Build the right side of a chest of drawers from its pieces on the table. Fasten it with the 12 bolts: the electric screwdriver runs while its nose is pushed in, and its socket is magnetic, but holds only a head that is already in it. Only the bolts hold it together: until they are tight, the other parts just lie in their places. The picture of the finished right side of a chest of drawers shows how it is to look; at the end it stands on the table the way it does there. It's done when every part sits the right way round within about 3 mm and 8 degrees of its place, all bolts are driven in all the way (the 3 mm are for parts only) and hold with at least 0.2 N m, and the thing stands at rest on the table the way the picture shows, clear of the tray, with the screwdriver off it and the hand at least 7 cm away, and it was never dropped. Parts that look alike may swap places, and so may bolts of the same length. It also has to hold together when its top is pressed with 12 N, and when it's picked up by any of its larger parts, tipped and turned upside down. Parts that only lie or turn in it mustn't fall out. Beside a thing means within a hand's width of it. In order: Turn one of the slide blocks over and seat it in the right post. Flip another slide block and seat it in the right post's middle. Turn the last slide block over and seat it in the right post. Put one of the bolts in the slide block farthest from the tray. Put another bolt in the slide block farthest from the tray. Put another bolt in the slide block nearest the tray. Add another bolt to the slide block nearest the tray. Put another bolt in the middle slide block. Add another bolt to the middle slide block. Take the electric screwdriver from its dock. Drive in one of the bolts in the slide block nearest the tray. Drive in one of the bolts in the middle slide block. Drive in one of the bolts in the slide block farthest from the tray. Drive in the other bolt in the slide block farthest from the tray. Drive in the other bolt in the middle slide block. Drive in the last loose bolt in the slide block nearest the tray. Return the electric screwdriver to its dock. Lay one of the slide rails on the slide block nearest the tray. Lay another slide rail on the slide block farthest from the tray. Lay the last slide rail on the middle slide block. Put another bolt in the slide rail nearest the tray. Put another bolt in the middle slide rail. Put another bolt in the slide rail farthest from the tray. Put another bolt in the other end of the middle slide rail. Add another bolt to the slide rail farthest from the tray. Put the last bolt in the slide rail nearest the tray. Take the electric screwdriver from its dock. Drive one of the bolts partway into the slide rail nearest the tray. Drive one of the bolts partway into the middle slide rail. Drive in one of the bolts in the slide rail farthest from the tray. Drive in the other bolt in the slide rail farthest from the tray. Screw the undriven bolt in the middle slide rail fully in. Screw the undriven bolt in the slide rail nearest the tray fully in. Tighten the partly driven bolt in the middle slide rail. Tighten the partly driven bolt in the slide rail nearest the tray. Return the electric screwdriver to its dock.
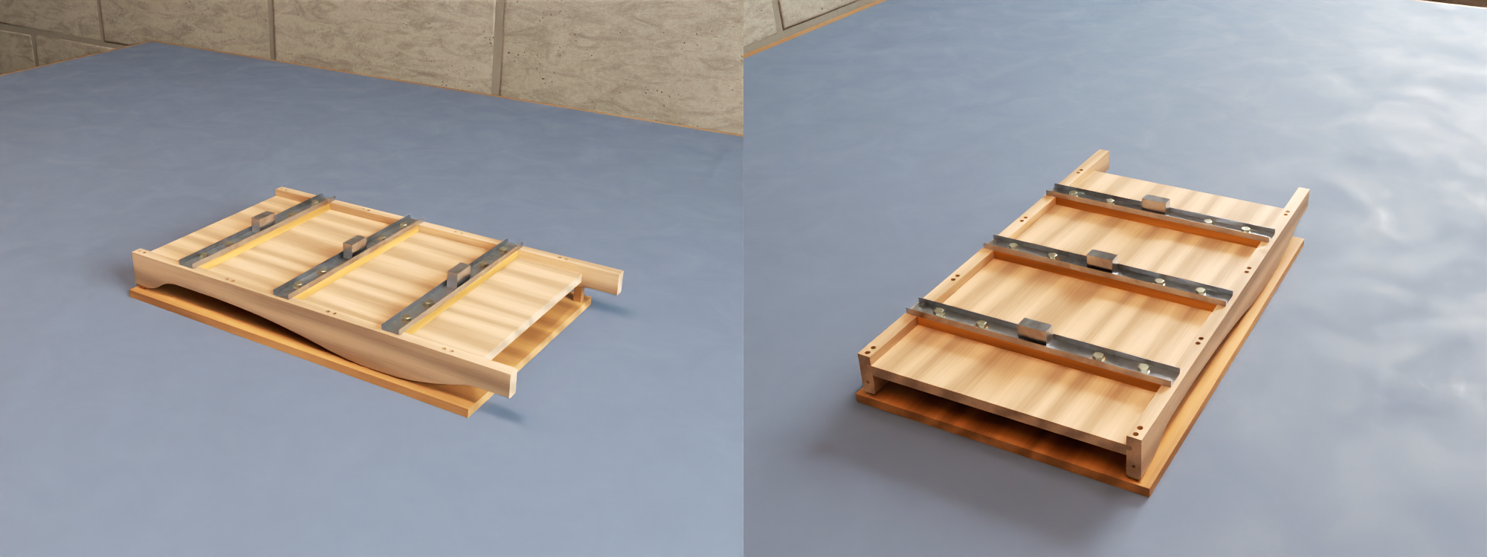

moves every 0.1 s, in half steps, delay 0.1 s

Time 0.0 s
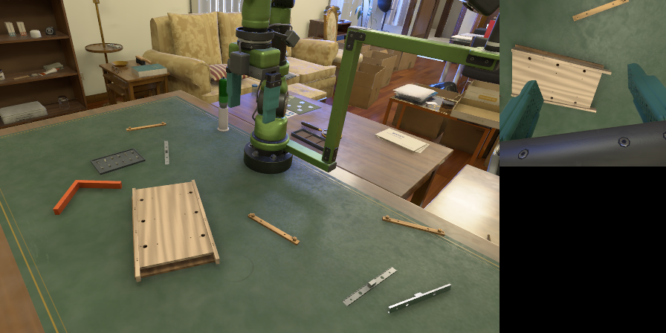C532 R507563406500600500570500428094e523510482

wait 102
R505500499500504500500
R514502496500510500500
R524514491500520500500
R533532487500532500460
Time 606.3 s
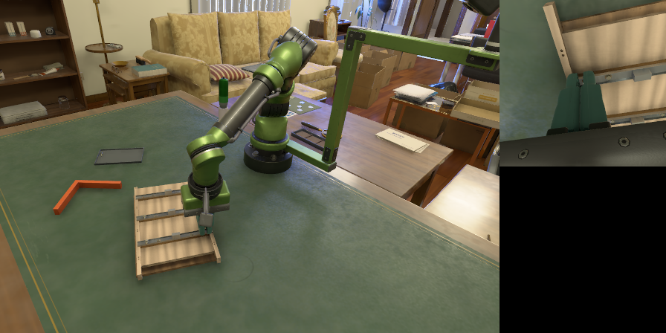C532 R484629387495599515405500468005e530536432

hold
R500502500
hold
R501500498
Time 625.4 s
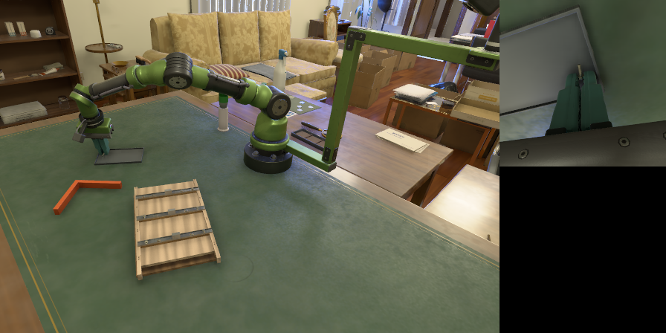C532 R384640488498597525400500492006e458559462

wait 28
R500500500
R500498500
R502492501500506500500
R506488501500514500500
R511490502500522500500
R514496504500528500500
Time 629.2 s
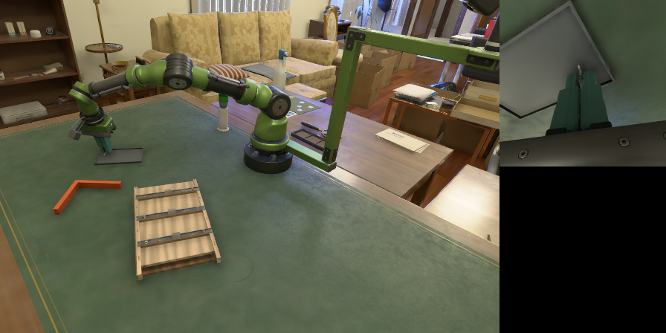C532 R387638489503597525401500513006e458560462

R500504500
hold
hold
hold
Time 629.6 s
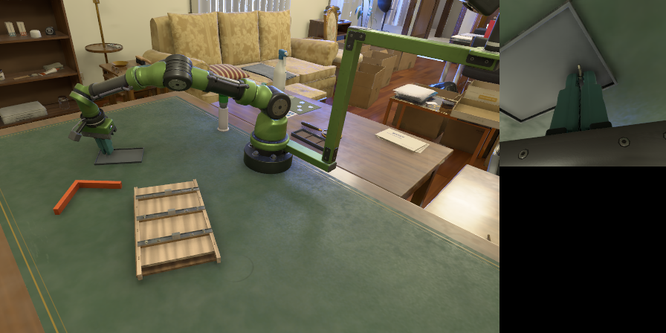C532 R387639489504597525401500514006e458560462

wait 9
R500500500500500500514
R500500500500500500507
hold
hold
hold
R500496500
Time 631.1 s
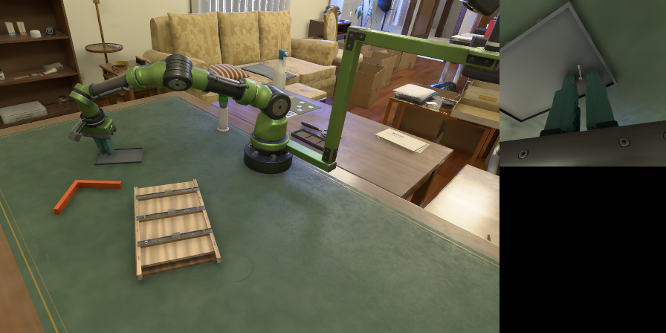C532 R387639489504597525401500514013e458560462

R500492500497500501500
R501490503487500502500
R500490507477500503500
R501492510465500505500
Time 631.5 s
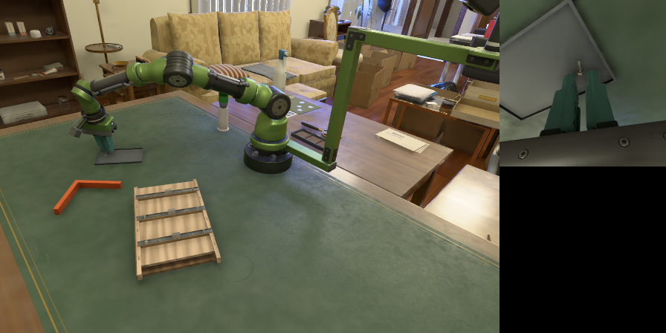C532 R387638489503598519401500514013e458558463

R503496511455500506500
R503498511449500507500
R501496510447500508500
R501494510447500508500
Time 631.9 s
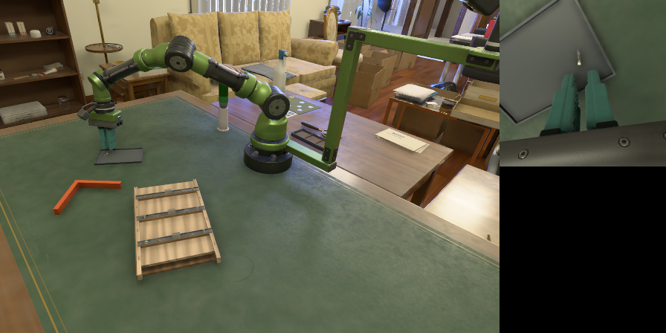C532 R387637491498599485401500514013e457551476

R502494513447500508500
R502492513447500508500
R502492513448500506500
R502490513448500506500
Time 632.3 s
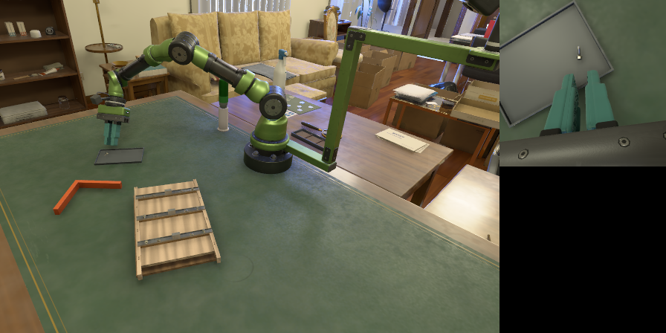C532 R388635494492584447401500514013e456551495

R504490514447500508500e492546565
R503488515449500507500e490556549
R503490515452500507500e490560541
R502492513464500507500
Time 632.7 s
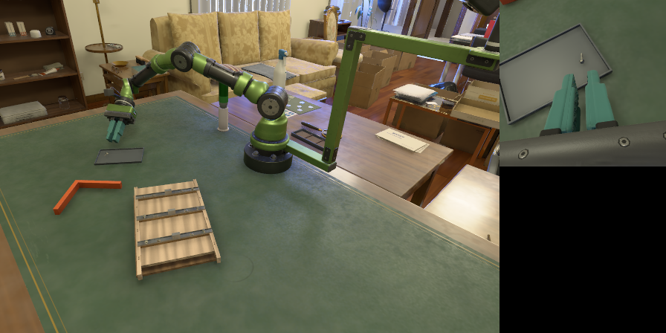C532 R388633498489557419401500514013e454561509

R502496508477500503500e496532519
R501496503488500500500
hold
hold
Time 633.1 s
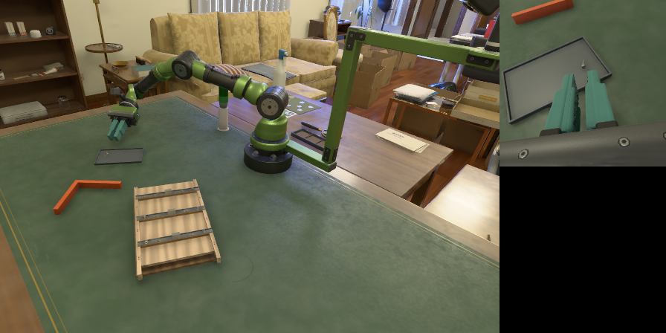C532 R388632499487544411401500514013e453569514

R500502500500500500500
hold
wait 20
R500500496
R498502487500502500500
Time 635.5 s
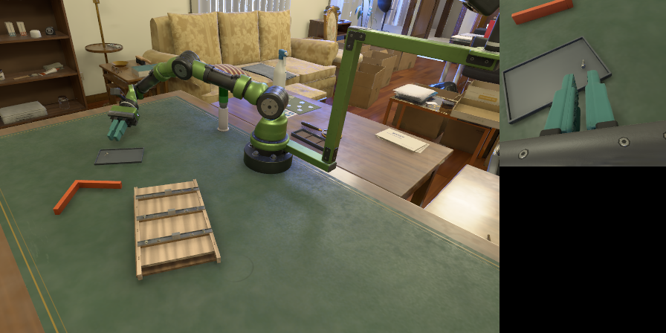C532 R388632499487544411401500514013e453569514

R496504475500506500500e493488468
R495506460500508500500
R495508453500506500500
R495512458500504500500
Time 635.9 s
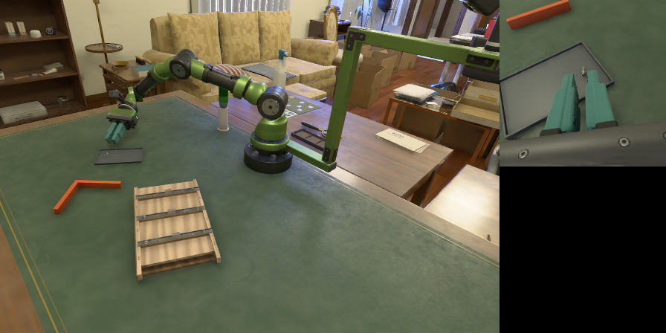C532 R388633494484544411402500518013e452566509

R494514466
R495516476
R498516487
R500510496
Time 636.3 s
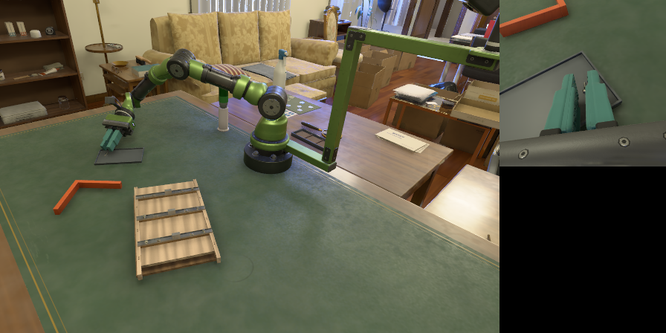C532 R387636486483544412402500519013e451566504

R500504500
hold
hold
hold
hold
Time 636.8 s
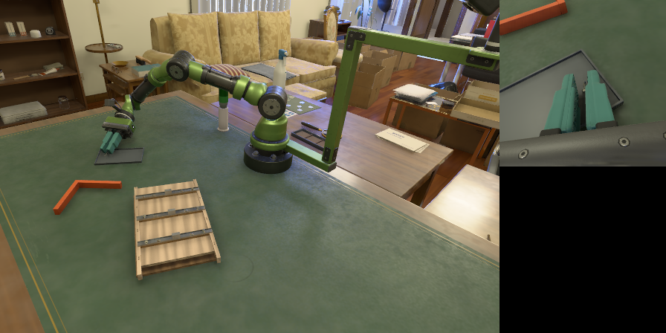C532 R386637485483544412402500519013e451567504

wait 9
R500502500
R498502499
hold
hold
hold
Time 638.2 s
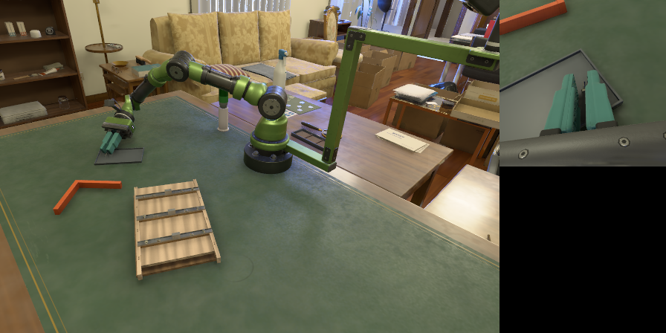C532 R386637485483544412402500519013e451567504

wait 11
R500500500500500500487
hold
hold
hold
hold
hold
hold
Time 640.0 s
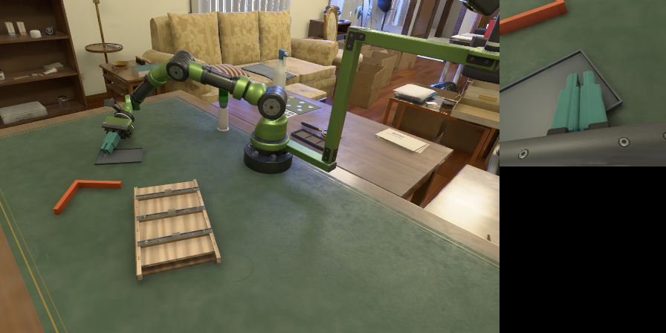C532 R386637485483544412402500519005e451567504

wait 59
R500500500
R501494498
R504482493503500499500
R513466482508496498500
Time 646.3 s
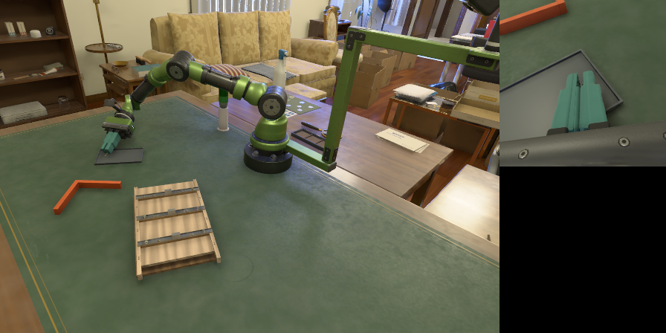C532 R386637485483544412402500519005e451567504

R525458466518492497500
R537452450528488496500e526420427
R545454439535484495500
R549460432540482495500
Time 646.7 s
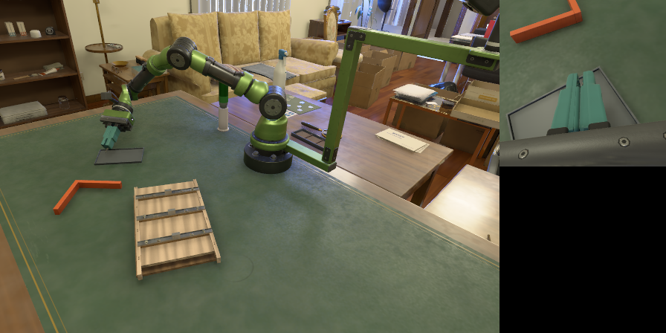C532 R392628478488555417401500514005e455553494

R551466428541482497500
R555472426541484497500
R555476426540484498500
R555480426541482501500
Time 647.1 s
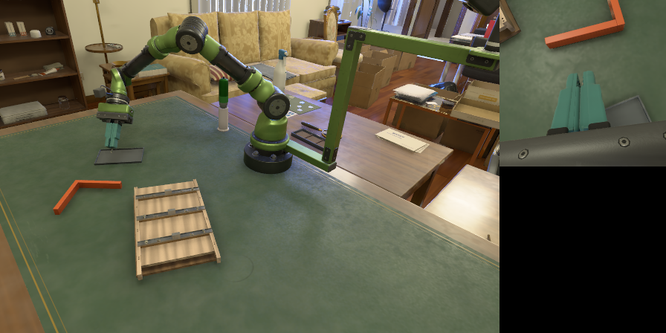C532 R403620463499578437400500502005e467537475

R557486427541482501500
R556490428540484503500
R556494428539484504500
R557498427539484504500
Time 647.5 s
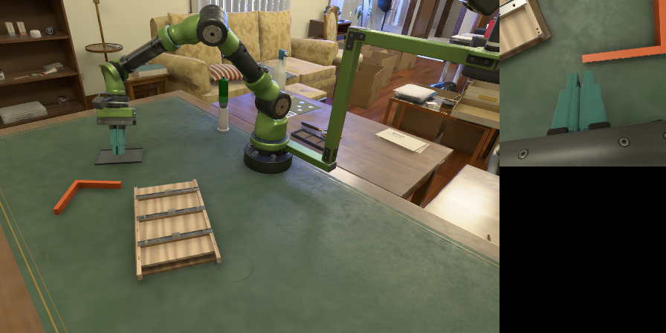C532 R414617448504592461400500490005e483529460

R557504427541484505500e566506432
R556508428540484507500
R555512430537484508500
R553518434533484508500
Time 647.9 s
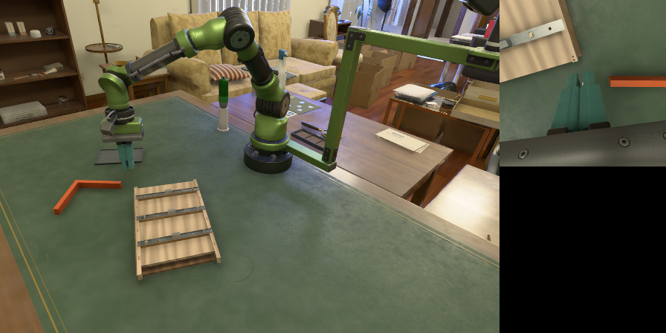C532 R428618431501600495403500477005e498530446

R544520445525488508500
R531516463516494505500
R518510478508496502500
R508504491
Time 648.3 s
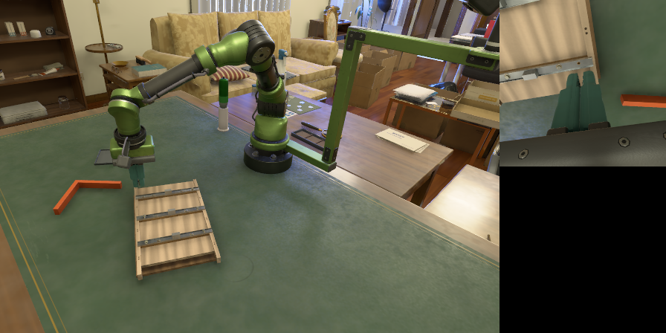C532 R438621419496599514405500468005e507534436

hold
hold
hold
hold
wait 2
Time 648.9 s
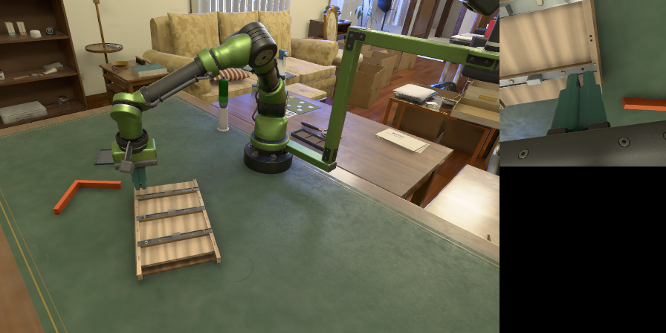C532 R439622418495599515405500467005e508535435

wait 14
R500504500
R500512500
R500522500
R500530500
R500528500
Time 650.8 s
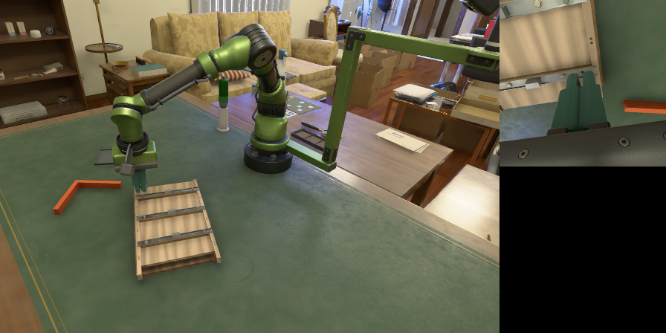C532 R438624418495599516405500468005e508536435

R500518500
R499510502
R499506502
hold
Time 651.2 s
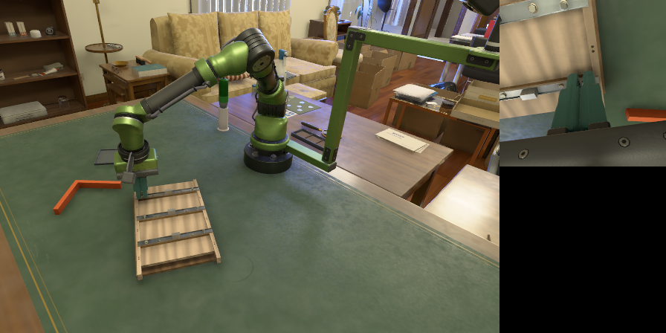C532 R438629418495599516405500467005e507538433

R500502500
hold
R501500498
R501500498
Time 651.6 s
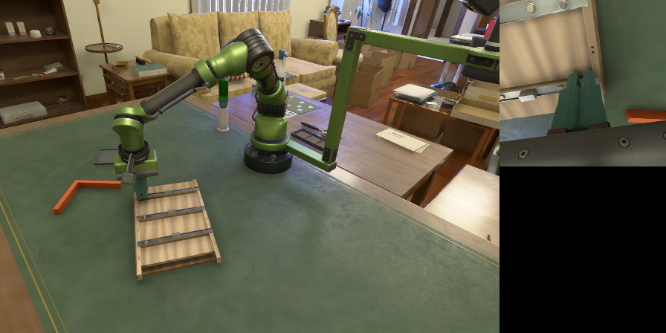C532 R438629418495599515405500467005e507538433

R502502501
hold
hold
R499500502
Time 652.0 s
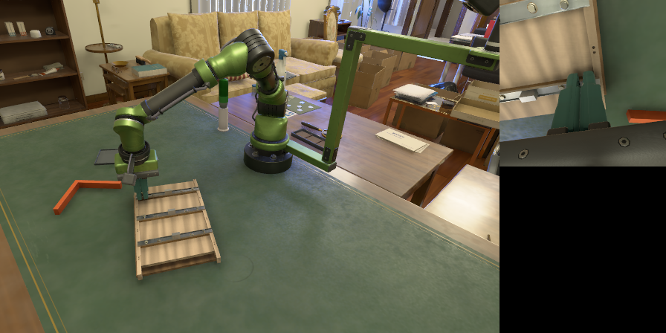C532 R439630418495599515405500468005e507538433

R497500501
hold
R501502498
hold
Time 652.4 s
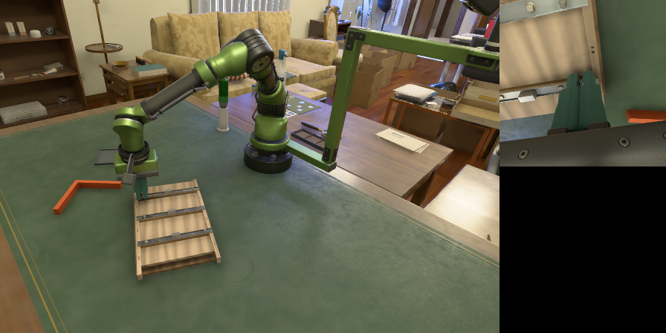C532 R438630418495599515405500468005e506538433

hold
hold
hold
hold
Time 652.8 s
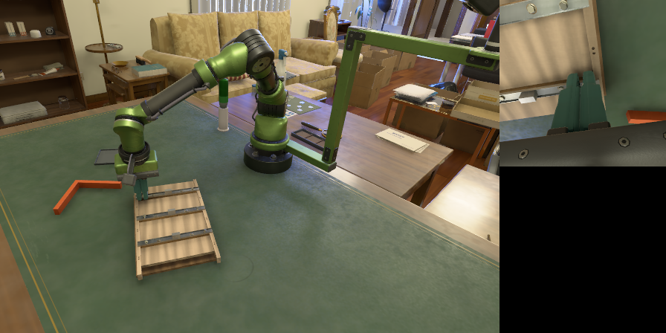C532 R439630418495599515405500468005e507538433

hold
hold
hold
hold
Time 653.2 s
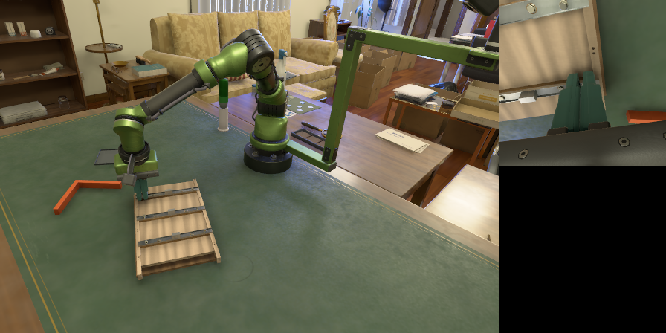C532 R439630418495599515405500468005e507538433

R500502500
hold
R500504500
R499506497
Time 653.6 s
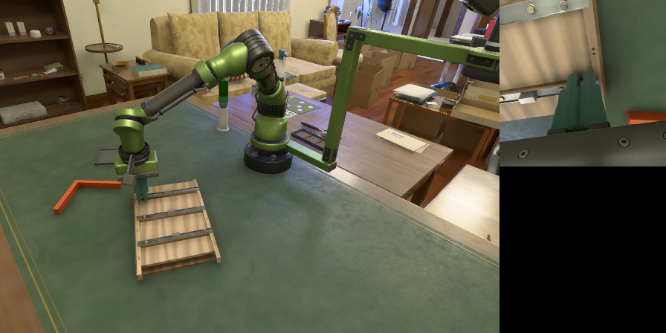C532 R439630418495599515405500468005e506538433

R501506498
R501506498
hold
R503506499
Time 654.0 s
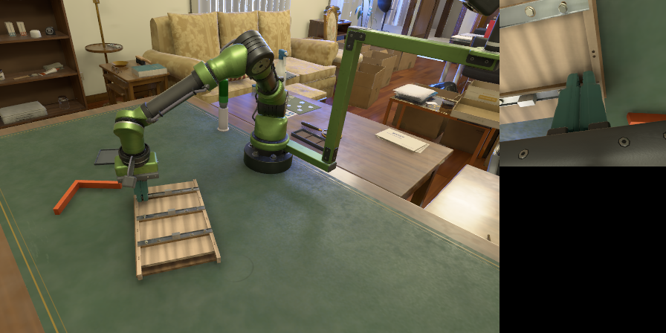C532 R439631417495599516405500468005e506539432

hold
hold
hold
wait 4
R500506500
